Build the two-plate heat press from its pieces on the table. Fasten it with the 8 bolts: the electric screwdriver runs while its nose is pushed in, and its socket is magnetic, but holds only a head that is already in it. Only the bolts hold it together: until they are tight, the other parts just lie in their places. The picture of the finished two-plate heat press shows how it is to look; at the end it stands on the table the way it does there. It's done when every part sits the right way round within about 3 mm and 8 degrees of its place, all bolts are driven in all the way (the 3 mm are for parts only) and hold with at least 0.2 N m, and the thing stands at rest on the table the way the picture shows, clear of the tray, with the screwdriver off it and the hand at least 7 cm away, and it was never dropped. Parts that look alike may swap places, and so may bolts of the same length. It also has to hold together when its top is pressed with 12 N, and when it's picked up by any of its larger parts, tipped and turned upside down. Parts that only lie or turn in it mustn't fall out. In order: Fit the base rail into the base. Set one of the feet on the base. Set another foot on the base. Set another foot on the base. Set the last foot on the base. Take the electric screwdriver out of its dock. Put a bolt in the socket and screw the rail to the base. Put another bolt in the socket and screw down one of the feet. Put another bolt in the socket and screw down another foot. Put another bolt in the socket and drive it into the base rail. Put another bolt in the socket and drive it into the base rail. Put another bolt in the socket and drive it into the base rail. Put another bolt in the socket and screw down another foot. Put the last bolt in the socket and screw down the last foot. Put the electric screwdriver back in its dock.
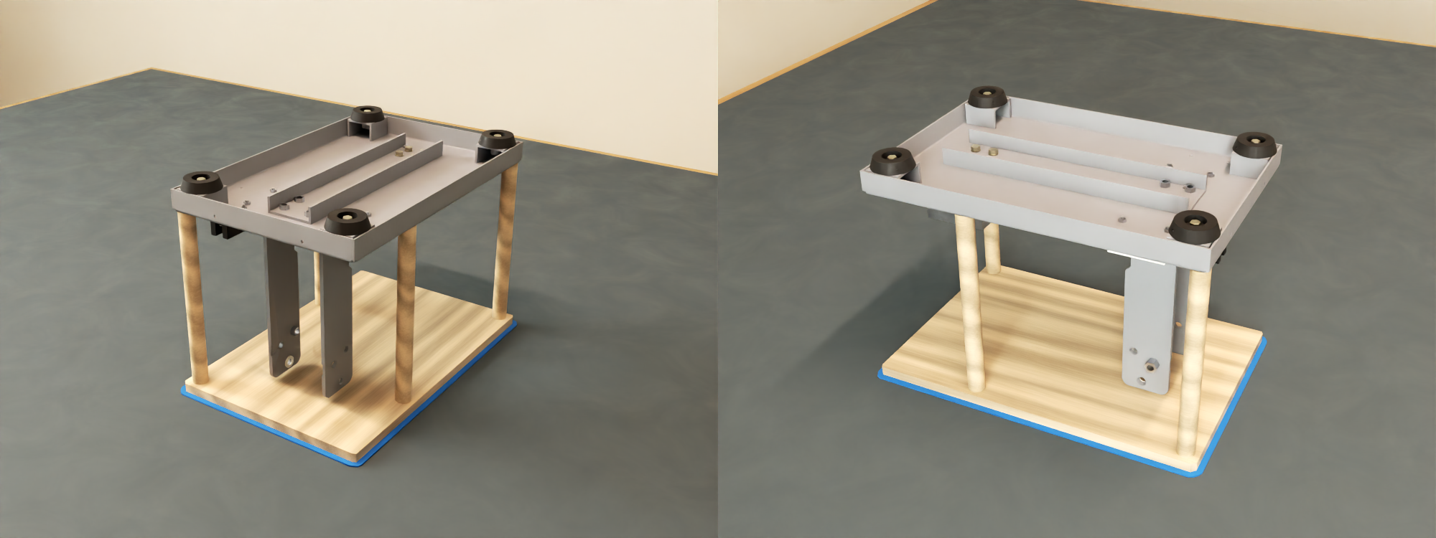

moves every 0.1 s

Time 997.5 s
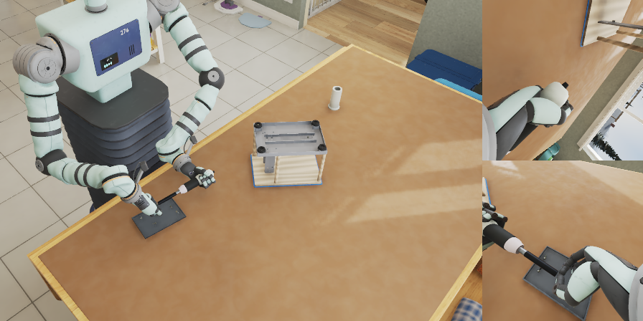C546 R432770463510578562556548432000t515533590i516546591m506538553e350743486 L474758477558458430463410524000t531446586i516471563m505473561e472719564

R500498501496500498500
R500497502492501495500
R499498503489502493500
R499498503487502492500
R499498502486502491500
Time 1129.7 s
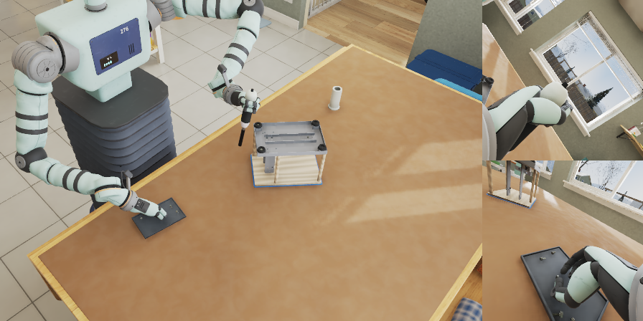C546 R432781463519593533590497456003t515528590i515551592m505537562e335741486 L501693488491476403401489512000t530446585i516471562m505472561e505669591

R500499500 L464514503491496516500
L470523502491496516500
L475529502491496516500
L479533502491496516500e487538482
L483535502491496516500
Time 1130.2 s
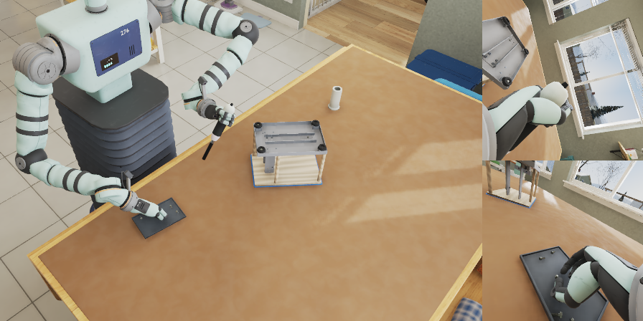C546 R432782462519593533590497456003t515528590i515551592m505537562e335741486 L486706489508459409408461509000t530446585i516471562m505472561e501687581

L488536501492496516500e485535488
L491537501492496516500
L493537501492496516500e483532493
L493536501492496516500t498491494m499488486
L493536502492496516500e481527494
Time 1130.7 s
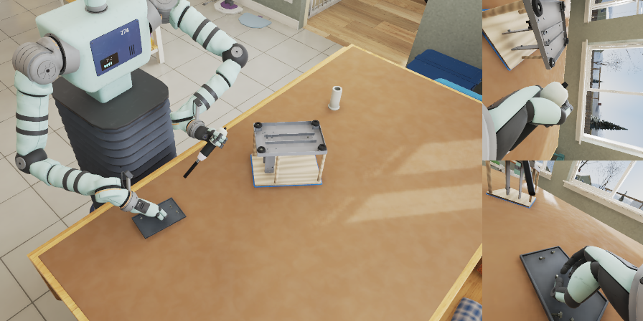C546 R432782462519593533590497456003t515528590i515551592m505537562e335741486 L482727489529450418423437511000t530446585i516471562m505472561e492706576

L494537502492496516500
L495537501492496516500i502491479e481524495
L495536501492496516500
L495535501493496516500
L495528501494497513500e484514497
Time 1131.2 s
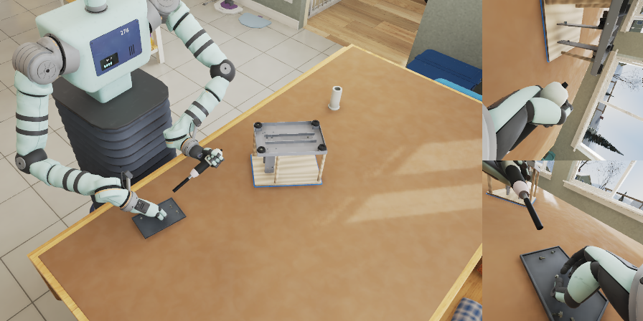C546 R432782462519593533590497456003t515528590i515551592m505537562e335741486 L480749490550449430443420518000t531446585i517471562m504472560e481720574

L496519501496498509500
L498509501499499506500m501488486
hold
L500499501
hold
